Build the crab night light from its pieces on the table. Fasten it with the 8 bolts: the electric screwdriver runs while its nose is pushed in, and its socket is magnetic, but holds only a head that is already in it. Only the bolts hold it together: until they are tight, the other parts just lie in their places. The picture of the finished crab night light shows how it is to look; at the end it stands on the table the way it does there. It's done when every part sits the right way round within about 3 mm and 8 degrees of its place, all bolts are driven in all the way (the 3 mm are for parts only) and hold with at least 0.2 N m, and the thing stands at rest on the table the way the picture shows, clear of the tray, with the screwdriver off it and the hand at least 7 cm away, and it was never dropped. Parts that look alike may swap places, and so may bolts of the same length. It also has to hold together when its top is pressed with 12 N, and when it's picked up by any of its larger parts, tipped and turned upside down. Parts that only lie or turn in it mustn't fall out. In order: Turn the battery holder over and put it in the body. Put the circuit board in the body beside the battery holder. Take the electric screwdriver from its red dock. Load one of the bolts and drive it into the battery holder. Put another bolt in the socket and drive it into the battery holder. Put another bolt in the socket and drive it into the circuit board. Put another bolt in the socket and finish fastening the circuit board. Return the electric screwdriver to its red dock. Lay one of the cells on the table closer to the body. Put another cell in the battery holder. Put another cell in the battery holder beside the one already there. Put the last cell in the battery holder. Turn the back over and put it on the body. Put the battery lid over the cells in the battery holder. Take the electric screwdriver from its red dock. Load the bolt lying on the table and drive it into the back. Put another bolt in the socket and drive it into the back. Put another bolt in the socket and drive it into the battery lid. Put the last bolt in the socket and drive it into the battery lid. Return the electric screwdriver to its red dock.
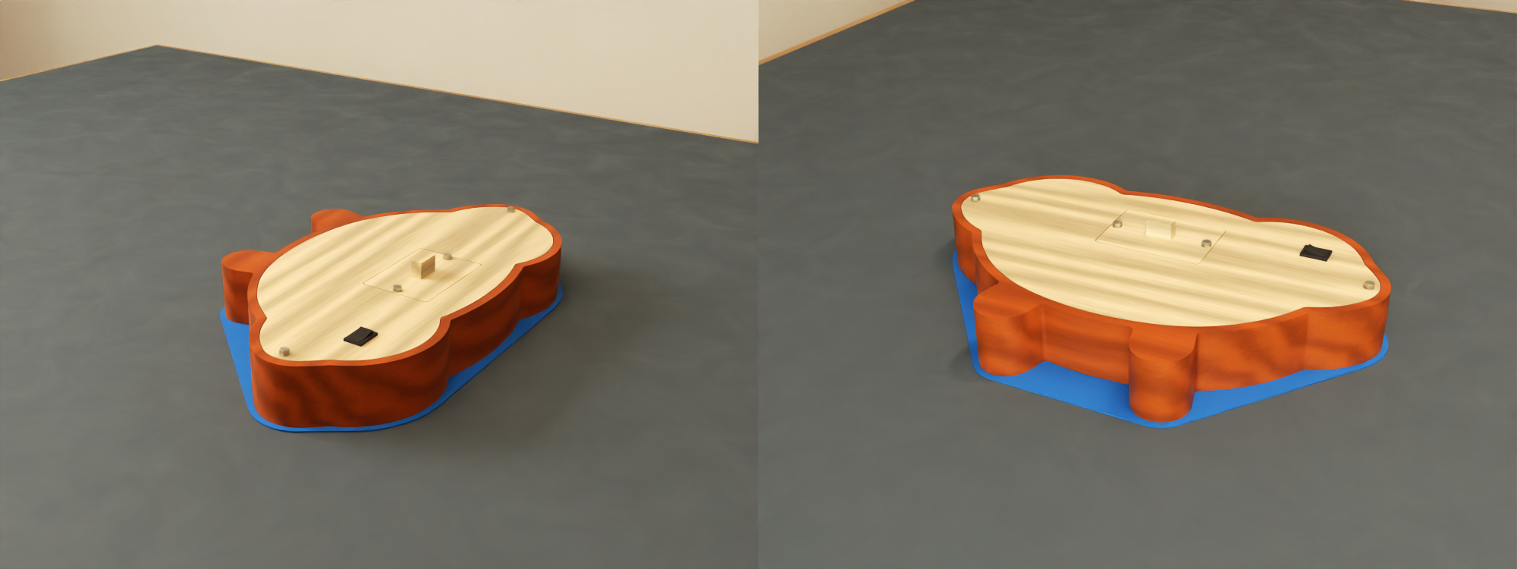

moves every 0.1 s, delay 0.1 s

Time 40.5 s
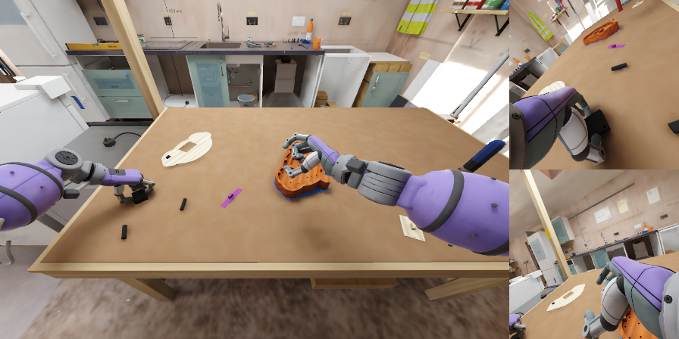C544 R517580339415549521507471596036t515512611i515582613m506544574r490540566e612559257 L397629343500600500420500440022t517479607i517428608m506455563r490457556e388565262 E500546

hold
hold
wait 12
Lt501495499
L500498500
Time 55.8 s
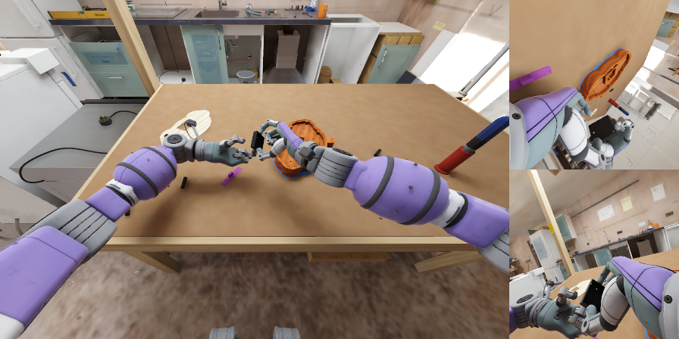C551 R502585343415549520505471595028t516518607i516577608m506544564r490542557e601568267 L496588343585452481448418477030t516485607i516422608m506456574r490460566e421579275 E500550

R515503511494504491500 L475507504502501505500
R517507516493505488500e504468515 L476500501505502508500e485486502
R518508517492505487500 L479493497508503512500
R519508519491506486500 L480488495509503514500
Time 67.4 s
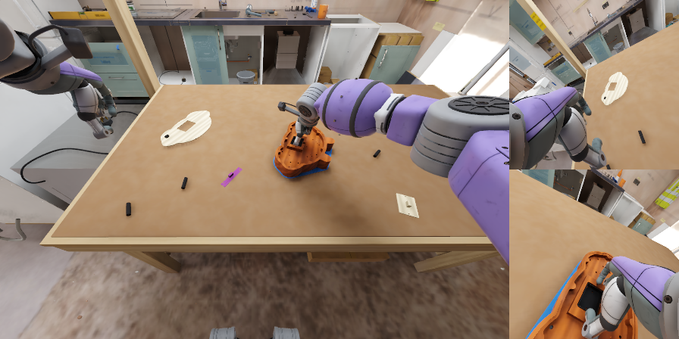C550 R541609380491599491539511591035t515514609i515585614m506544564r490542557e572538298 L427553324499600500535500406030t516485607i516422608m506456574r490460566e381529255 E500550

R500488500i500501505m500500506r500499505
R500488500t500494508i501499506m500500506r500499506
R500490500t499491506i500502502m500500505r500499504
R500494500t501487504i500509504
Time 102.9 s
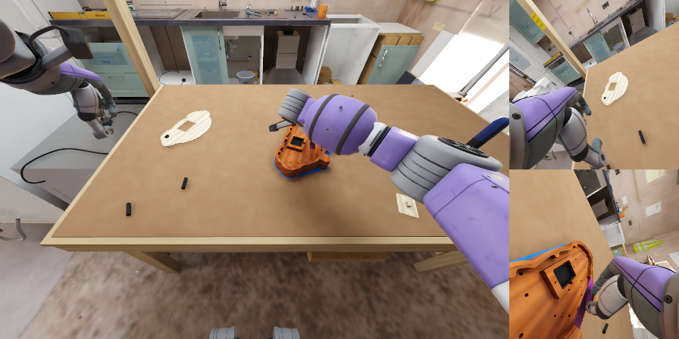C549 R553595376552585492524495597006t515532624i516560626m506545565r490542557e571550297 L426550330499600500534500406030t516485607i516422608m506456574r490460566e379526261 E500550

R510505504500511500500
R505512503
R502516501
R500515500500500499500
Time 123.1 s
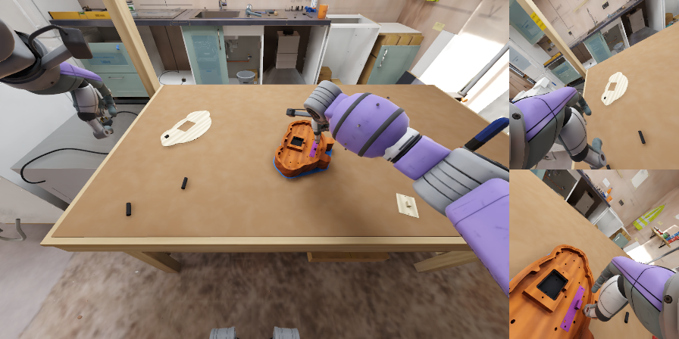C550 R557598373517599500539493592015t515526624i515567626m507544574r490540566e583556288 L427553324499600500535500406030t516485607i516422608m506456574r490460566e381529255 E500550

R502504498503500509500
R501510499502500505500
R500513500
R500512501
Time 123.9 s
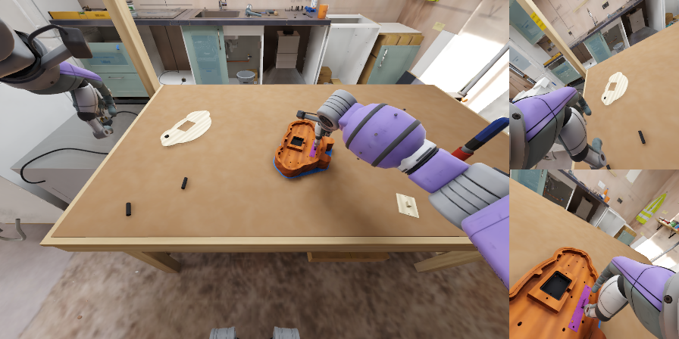C550 R557603373503600505540494591015t515526624i515567626m507544574r490540566e588559284 L427553324499600500535500406030t516485607i516422608m506456574r490460566e381529255 E500550

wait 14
R500504500
R501510501500500501500
R502513501500499501500
R502511500
R501509500
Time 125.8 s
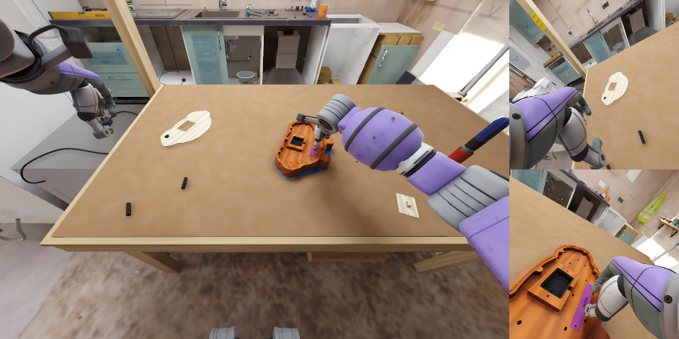C550 R558606373502600505540494592015t515526624i515567626m507544574r490540566e588560283 L427553324499600500535500406030t516485607i516422608m506456574r490460566e381529255 E500550

R500509500
R500507500
R500503500
hold
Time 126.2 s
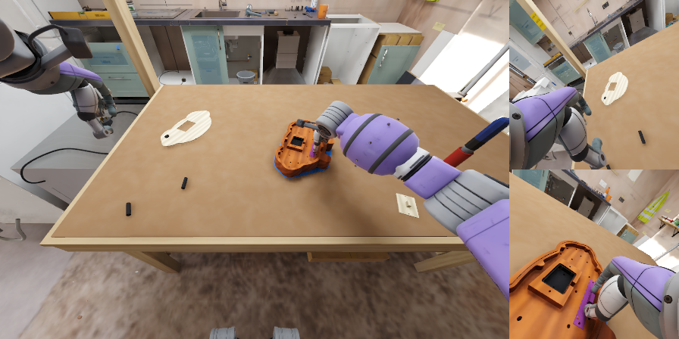C550 R558610373502600505539494592015t515526624i515567626m507544574r490540566e588561283 L427553324499600500535500406030t516485607i516422608m506456574r490460566e381529255 E500550

hold
Rt500501500
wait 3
Rt500503500i500497500
Rt500505500i501494500
Rt500503500
Rt500500499i501494500
Rt500498500i500494500
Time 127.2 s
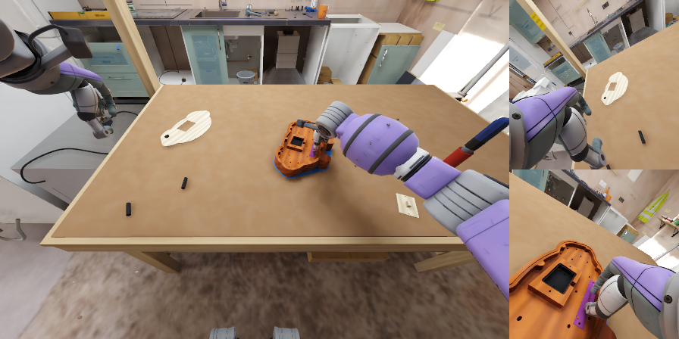C550 R558610373502600505539494592009t515530625i516562626m507544574r490540566e588561283 L427553324499600500535500406030t516485607i516422608m506456574r490460566e381529255 E500550

Ri500494500
Rt500502500i500497499
Rt500507498i501493497m500500498r500500498
Rt500508498i501493497m500500497r500500497
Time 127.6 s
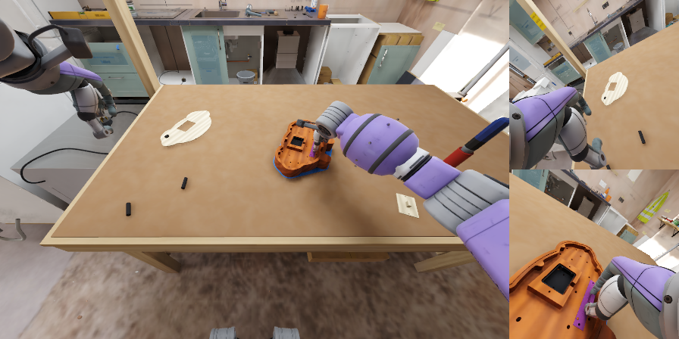C549 R558607376502600506541494591008t515529624i516560626m507544574r490540566e586558286 L426550330499600500534500406030t516485607i516422608m506456574r490460566e379526261 E500550

Rt500508498i501491497m500500497
Rm500500497r500500497
Ri501492498m500500497r500500497
Rm500500497
Rt501505499m500500497r500500497
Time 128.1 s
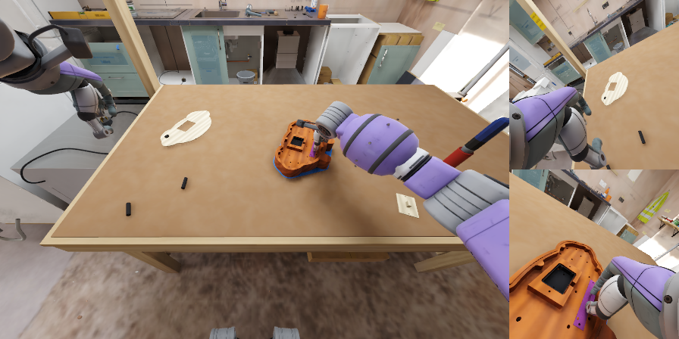C549 R558607376502600505541494591005t515532624i516559625m507544570r490540561e586558286 L426550330499600500534500406030t516485607i516422608m506456574r490460566e379526261 E500550

Rm500500497r500501498
Rm500500497r500501498
Rm500500497
Rr500501499
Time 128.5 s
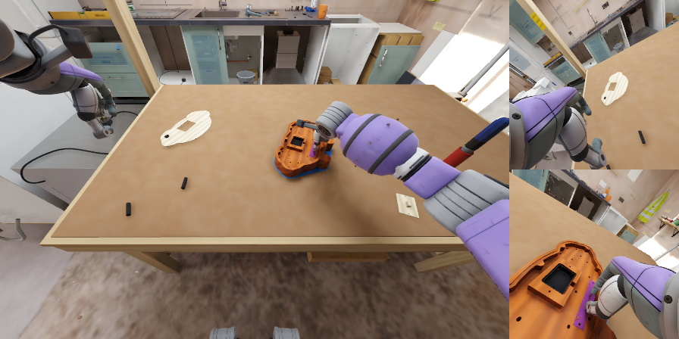C549 R558607376502600505541494591005t515532624i516559626m507544566r490541559e586558286 L426550330499600500534500406030t516485607i516422608m506456574r490460566e379526261 E500550

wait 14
R500499500
hold
R501498501
R501498501500500499500
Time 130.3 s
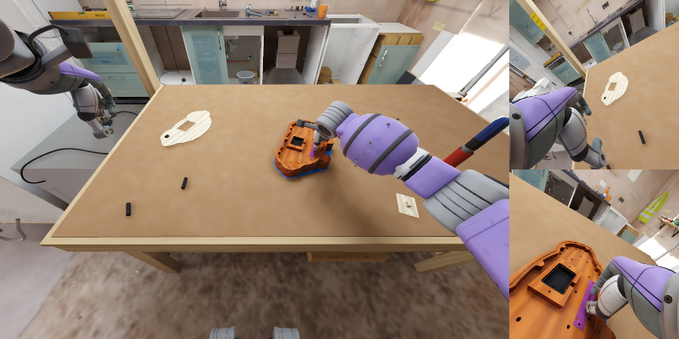C549 R558607376502600505541494591005t515532624i516559626m507544564r490542558e586558286 L426550330499600500534500406030t516485607i516422608m506456574r490460566e379526261 E500550

hold
hold
R501501500
R501502500
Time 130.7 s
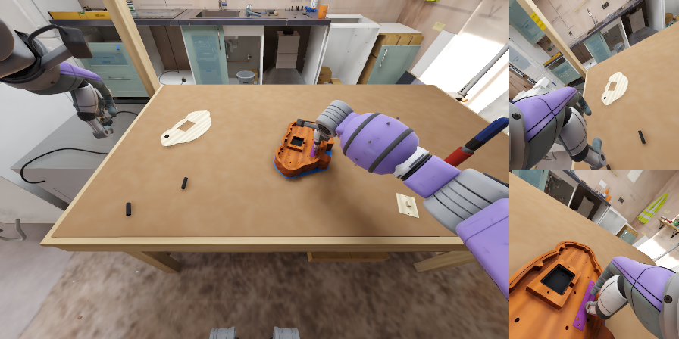C550 R558609373503600505539494592006t515531624i516559626m507544564r490542558e588561283 L427553324499600500535500406030t516485607i516422608m506456574r490460566e381529255 E500550

R500503500
R499503500
hold
Rt500506499i501494498
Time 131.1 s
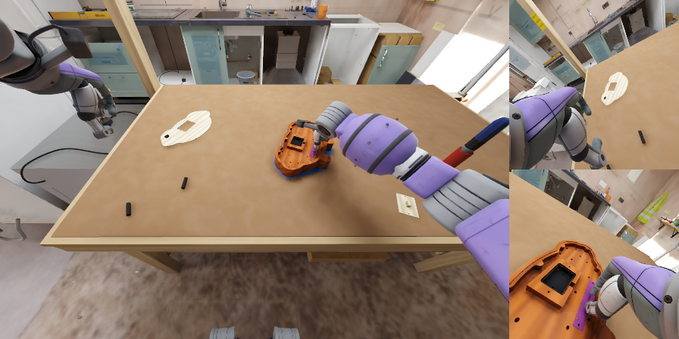C550 R558610374503600506539494592004t515532624i516557625m507544564r490542558e587561283 L427553324499600500535500406030t516485607i516422608m506456574r490460566e381529255 E500550

hold
hold
Rt500505499i501494498
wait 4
R500501500
hold
hold
hold
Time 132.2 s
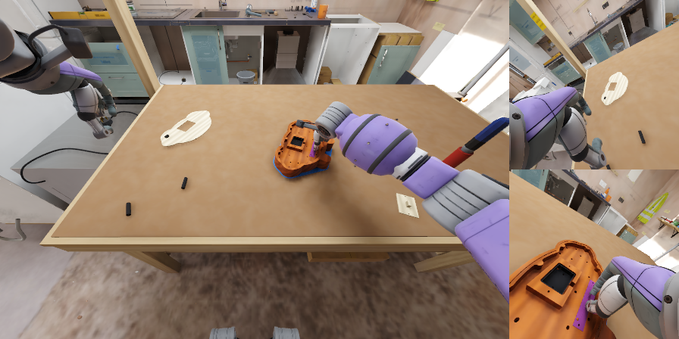C549 R558607377503600505541494591002t515533624i516556625m507544564r490542558e586559286 L426550330499600500534500406030t516485607i516422608m506456574r490460566e379526261 E500550

hold
hold
hold
hold
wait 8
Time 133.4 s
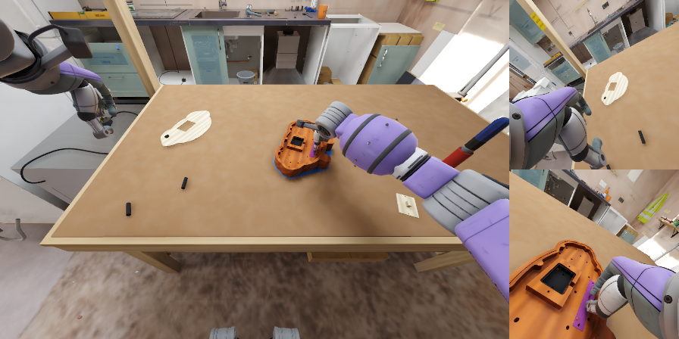C549 R558607377503600505541494591002t515533624i516556625m507545565r490542558e586559286 L426550330499600500534500406030t516485607i516422608m506456574r490460566e379526261 E500550

hold
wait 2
R501502501
hold
hold
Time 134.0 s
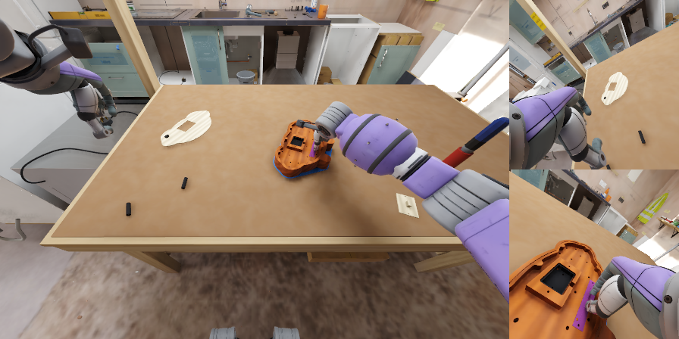C550 R559610374503600506539494592003t515532624i516556625m507545565r490542558e587562283 L427553324499600500535500406030t516485607i516422608m506456574r490460566e381529255 E500550

hold
hold
hold
hold
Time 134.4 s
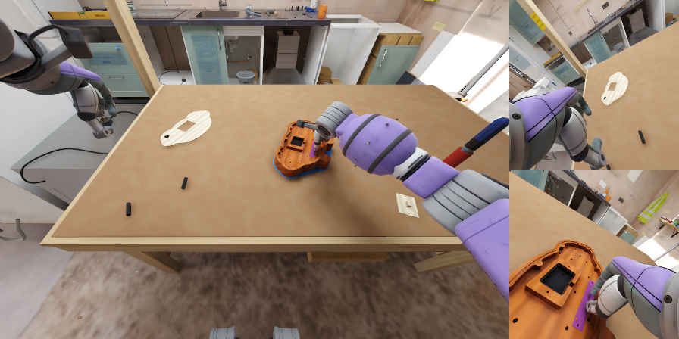C550 R559610374503600506539494592003t515533624i516556625m507545565r490542558e587562283 L427553324499600500535500406030t516485607i516422608m506456574r490460566e381529255 E500550

hold
hold
hold
hold
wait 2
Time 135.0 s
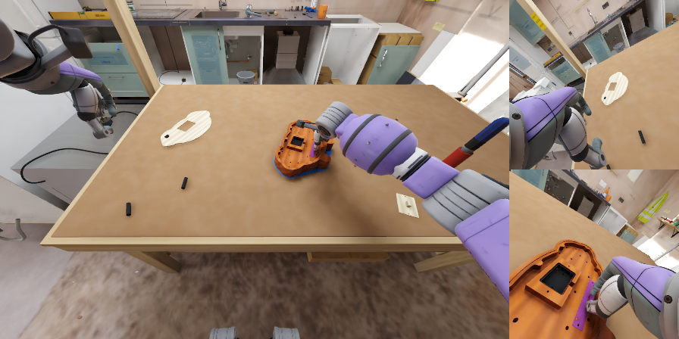C550 R559610374503600505539494592002t515533624i516555625m507544564r490542558e587562283 L427553324499600500535500406030t516485607i516422608m506456574r490460566e381529255 E500550

hold
hold
hold
hold
hold
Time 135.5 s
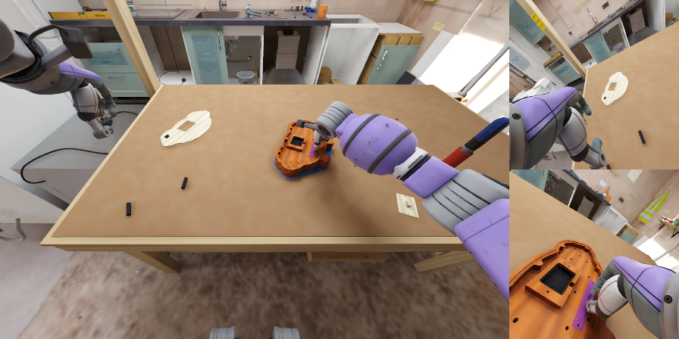C550 R559610374503600505539494592002t515533624i516555625m507545565r490542558e587562283 L427553324499600500535500406030t516485607i516422608m506456574r490460566e381529255 E500550

hold
hold
hold
hold
hold
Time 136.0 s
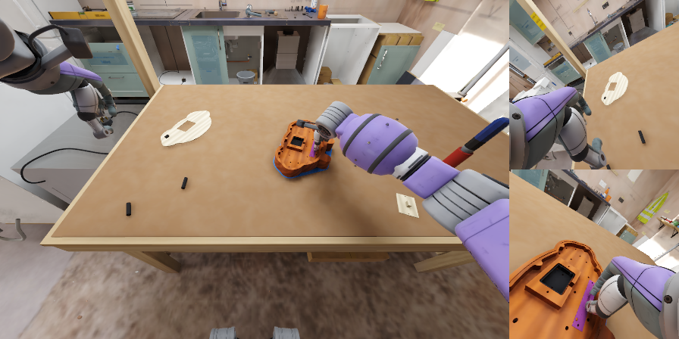C550 R559610374503600506539494592003t515532624i517556625m507545565r490542558e587562283 L427553324499600500535500406030t516485607i516422608m506456574r490460566e381529255 E500550

hold
hold
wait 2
Ri501495499
Rt500502500i500500499m500500502r500500501
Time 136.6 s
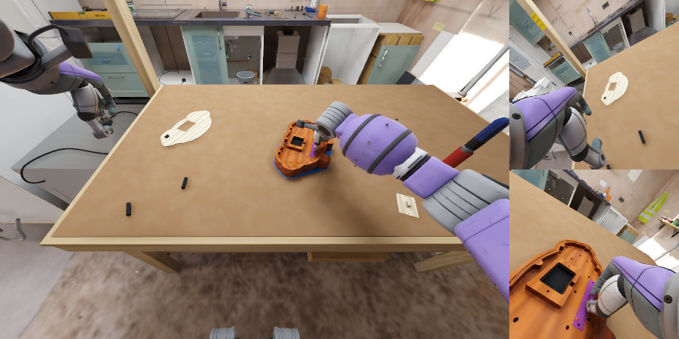C550 R559610374503600505539494592002t515533624i516556625m507544564r490542558e587562283 L427553324499600500535500406030t516485607i516422608m506456574r490460566e381529255 E500550

Rt500499500i499503500m500499504r500499503
Rt500496500i499506500m500499505r500499504
Rt500495500i499507500
Rt500491500i499509500m499500503r500499503
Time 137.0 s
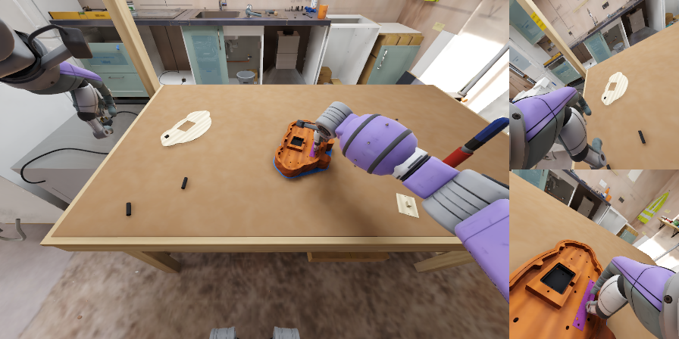C550 R559610374503600505539494592006t515531624i516560625m507544569r490541561e587562283 L427553324499600500535500406030t516485607i516422608m506456574r490460566e381529255 E500550

Rt500489500i499510500m499500503r500499503
Rm499500504r500499503
Rt500496500r500500503
Rt500500501
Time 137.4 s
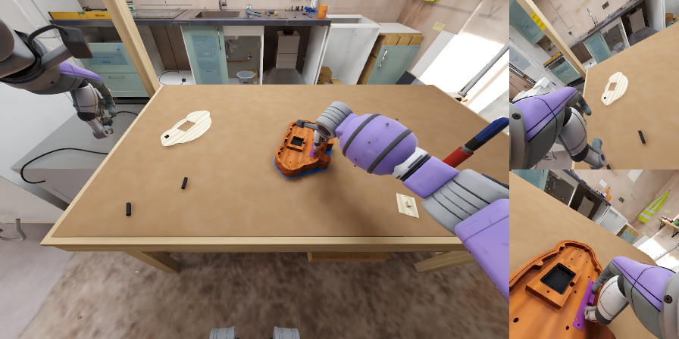C550 R559610374503600505539494592021t515521624i515571625m506543573r490540564e587562283 L427553324499600500535500406030t516485607i516422608m506456574r490460566e381529255 E500550

hold
hold
Rt500501500
hold
hold
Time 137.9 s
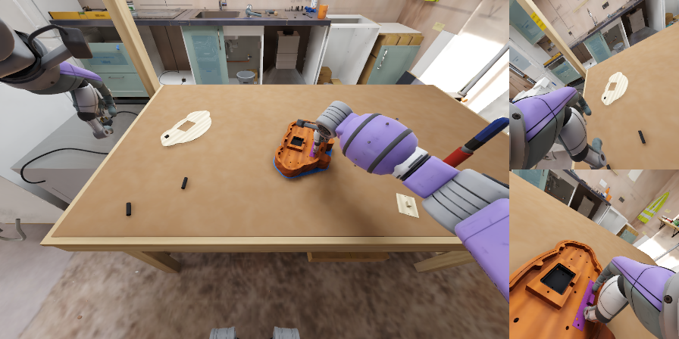C550 R558610374503600505539494592021t515522624i515572625m506543574r490540566e587561283 L427553324499600500535500406030t516485607i516422608m506456574r490460566e381529255 E500550

hold
hold
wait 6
R500501500
R500499500
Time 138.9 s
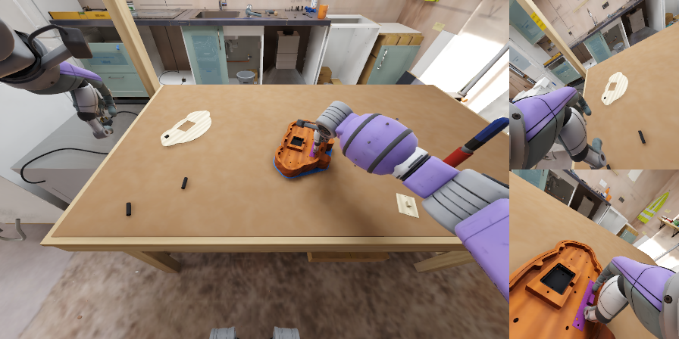C550 R559610374503600505539494592020t515522624i515572625m506543574r490540566e587561283 L427553324499600500535500406030t516485607i516422608m506456574r490460566e381529255 E500550

R500495501
R500492502
R500490501
R500490500
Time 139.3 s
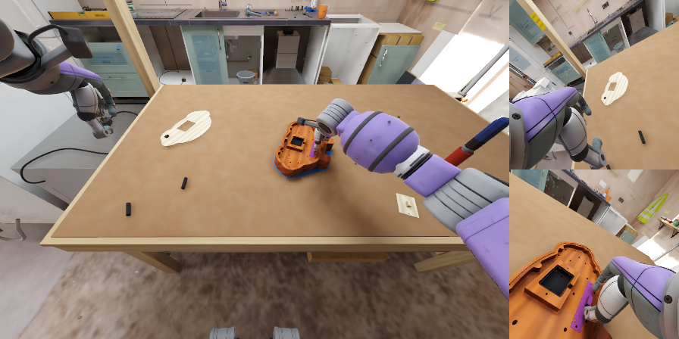C549 R558605377503600505541494591020t515522624i515572625m506543574r490540566e586558286 L426550330499600500534500406030t516485607i516422608m506456574r490460566e379526261 E500550

R500491500
R501492500
Re502495501
hold
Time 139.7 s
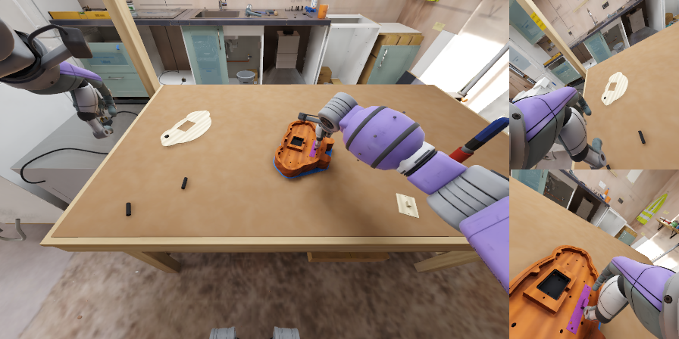C549 R559601377503600505541494591020t515522624i515572625m506543574r490540566e587557286 L426550330499600500534500406030t516485607i516422608m506456574r490460566e379526261 E500550

hold
R499500500
hold
hold
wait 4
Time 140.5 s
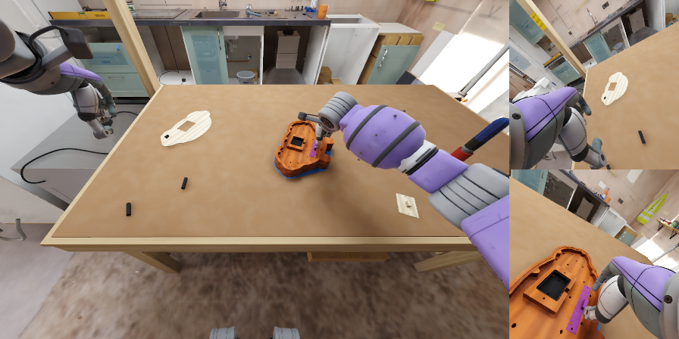C549 R558601377503600505541494591020t515522624i515572625m506543574r490540566e587556287 L426550330499600500534500406030t516485607i516422608m506456574r490460566e379526261 E500550

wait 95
R500498500
R500491500
R501483498
R503477489
R506473480499499501500
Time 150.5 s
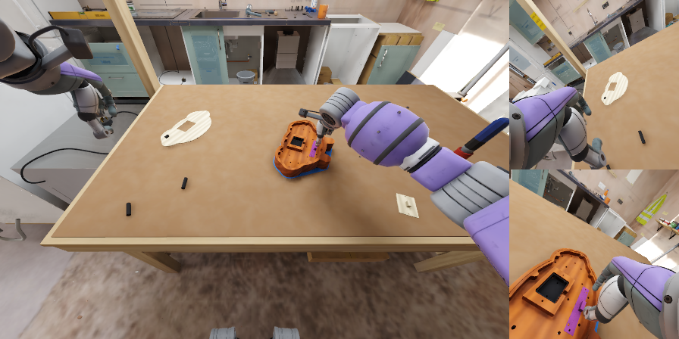C549 R559598377503600506541494591020t515522624i515572625m506544574r490540566e588555287 L426550330499600500534500406030t516485607i516422608m506456574r490460566e379526261 E500550

R508471474
R509469469
R509469468498499500500e524485485
R510469468
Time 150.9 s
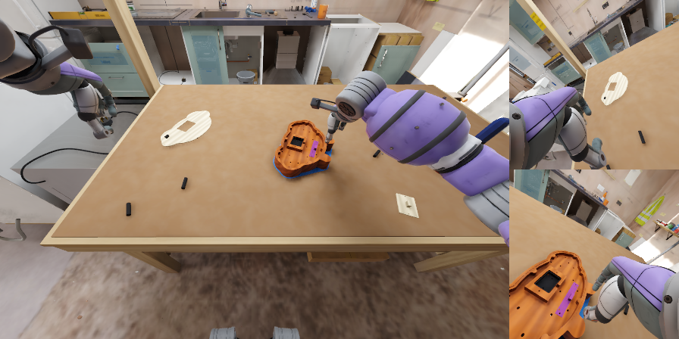C549 R561585366502600505540494592020t515522624i515572625m506544574r490540566e597551281 L426550330499600500534500406030t516485607i516422608m506456574r490460566e378526261 E500550

R510469468498499501500
R510469468498498501500
R511469469498498501500
R511469468497499501500
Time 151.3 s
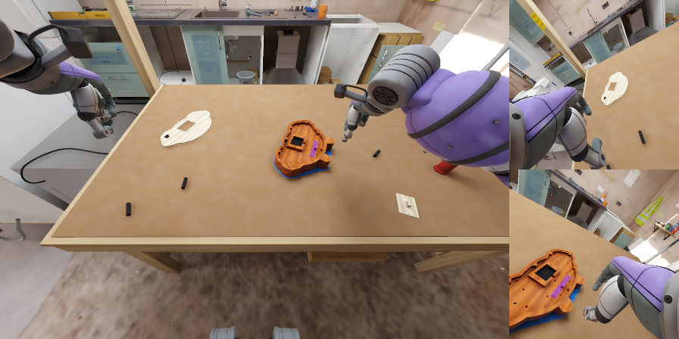C549 R565572352501600504538496592020t515522624i515572625m506544574r490540566e606545274 L426550330499600500534500406030t516485607i516422608m506456574r490460566e379526261 E500550

R510470467
R509469467498499500500
R509471470e513482483
R508476475498499501500
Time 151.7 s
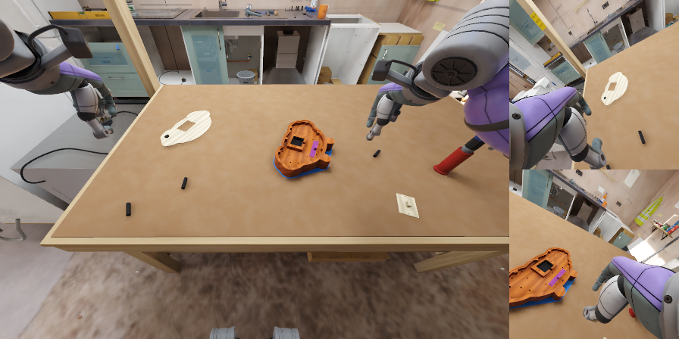C549 R570558338501600502537498593020t515522624i515572625m506544574r490540566e613538266 L426550330499600500534500406030t516485607i516422608m506456574r490460566e379526261 E500550

R506483481498499501500
R504489487
R502494494
hold
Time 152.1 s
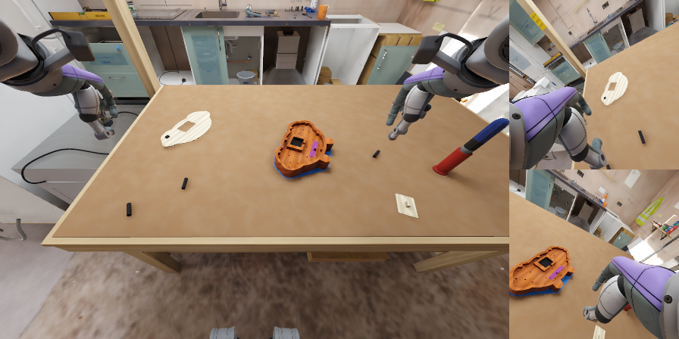C549 R572551329500600500535500594020t515522624i515572625m506544574r490540566e616534261 L426551330499600500534500406030t516485607i516422608m506456574r490460566e378526261 E500550

hold
hold
hold
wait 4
B500498500
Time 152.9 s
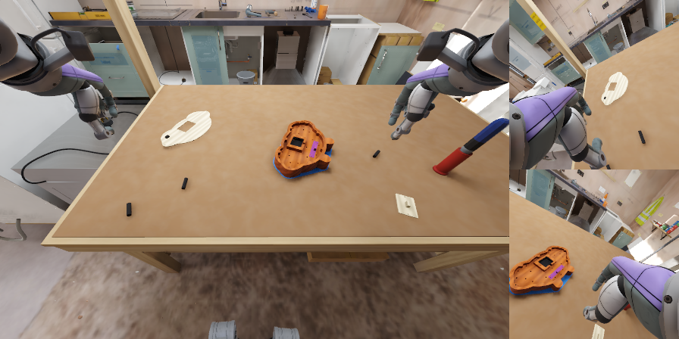C549 R572551329500600500535500594020t515522624i515572625m506544574r490540566e616533261 L426550330499600500534500406030t516485607i516422608m506456574r490460566e378526261 E500550

B501496500
B501494500
B501491500
B502488500
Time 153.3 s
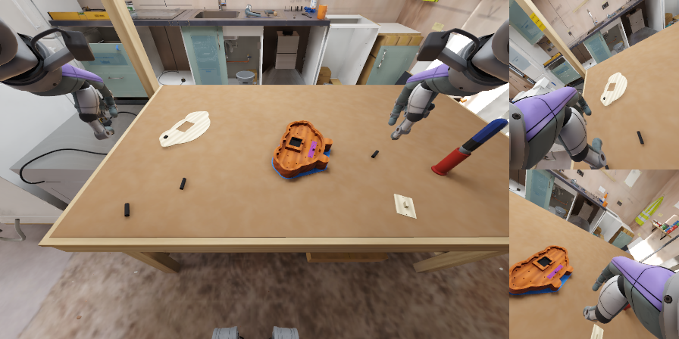C549 R572551329500600500535500594020t515522624i515572625m506544574r490540566e616533261 L427550330499600500534500406030t516485607i516422608m506456574r490460566e379526261 E500550

B503486500
B503483499
B503480499
B503479500
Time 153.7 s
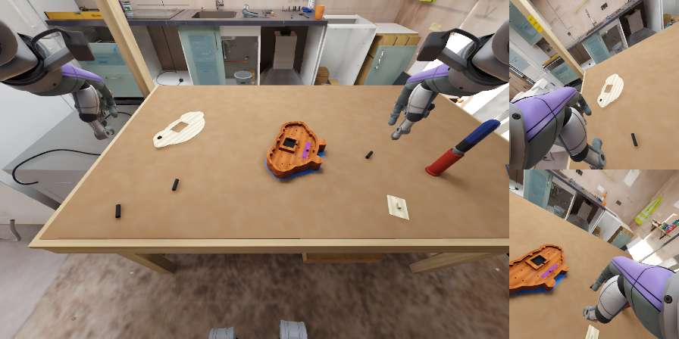C550 R576558323500600500534500594020t515522624i515572625m506544574r490540566e621541255 L430558322499600500535500406030t516485607i516422608m506456574r490460566e383533253 E500550

B504476500
B505474500
B505472499
B505471499
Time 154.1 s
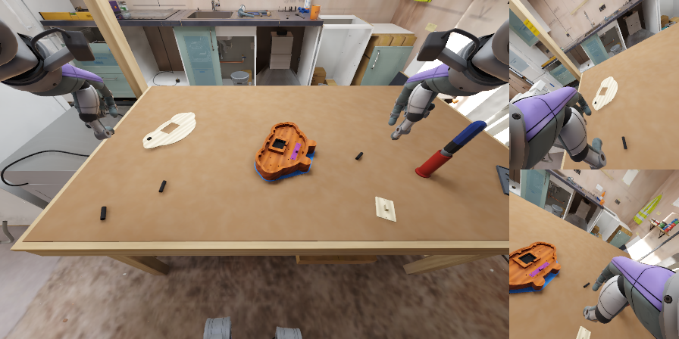C550 R576555324500600500535500594020t515522624i515572625m506544574r490540566e620537256 L430554323499600500535500406030t516485607i516422608m506456574r490460566e382530254 E500550

B505469499
B505467500
B506466500
B506464499
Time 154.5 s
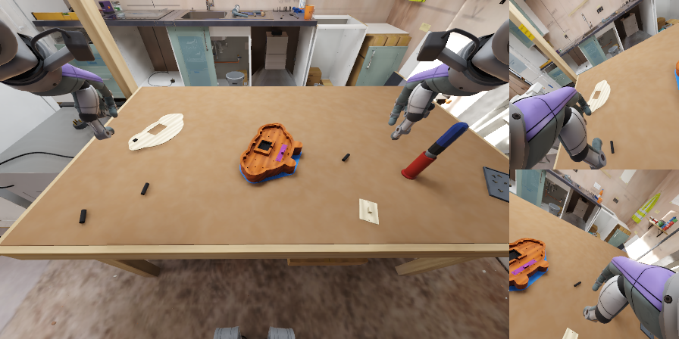C549 R572554328500600500535500594020t515522624i515572625m506544574r490540566e615537260 L426554328499600500534500406030t516485607i516422608m506456574r490460566e377529259 E500550

B506463499
B506462499
B506462500
B507461499
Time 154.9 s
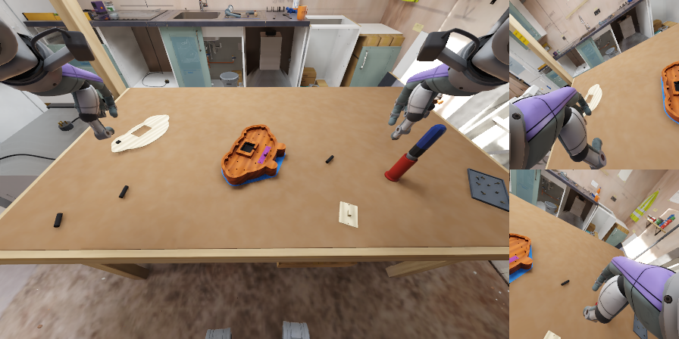C549 R580554329500600500535500594020t515522624i515572625m506544574r490540566e622537261 L434554329499600500535500406030t516485607i516422608m506456574r490460566e385529259 E500550

B507461499
R500500500 B507460499
B506460500
B506459500
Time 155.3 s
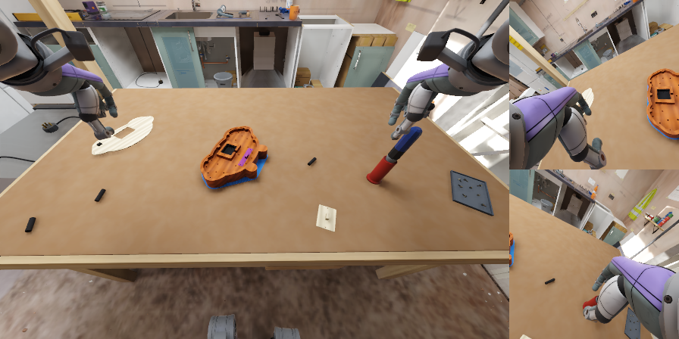C550 R572555325500600500534500594020t515522624i515572625m506544574r490540566e614537257 L426555324499600500535500406030t516485607i516422608m506456574r490460566e376530254 E500550

B507461499
B507461499
B507461499
B506462499
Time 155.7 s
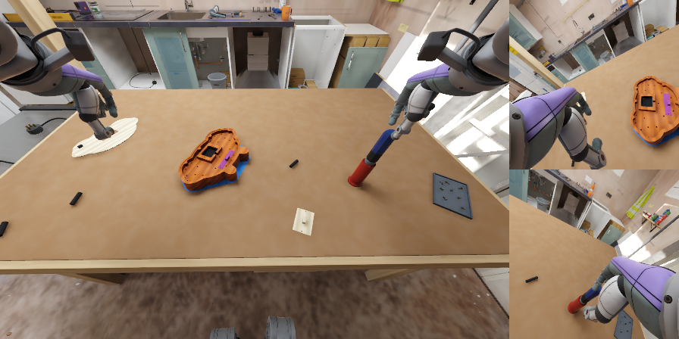C549 R574556326500600500534500594020t515522624i515572625m506544574r490540566e616539258 L428556325499600500535500406030t516485607i516422608m506456574r490460566e378531256 E500550

B506462499
B506463500
B506465500
B505467499
